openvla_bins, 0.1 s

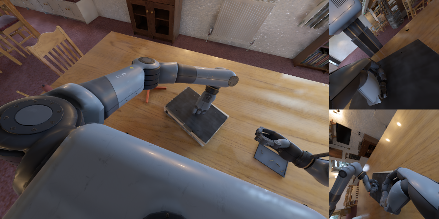R 382 102 462, -96 -27 9, 20 -42 88, 0, tips 18 40 108, 24 50 108, 6 44 72, -13 41 64. L 186 9 650, -2 51 86, 51 -74 45, 0, tips 16 -40 108, 25 -55 109, 6 -45 64, -14 -43 56. Base. Head 21 62. Camera 650, 0 -47 -88

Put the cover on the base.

128 128 128 128 128 128 1 128 128 128 128 128 128 128 128 128 128 128 128 128 127 129 128 129 126 1 128 128 128 128 128 128 128 128 128 128 128 128 128 128 128 128 128
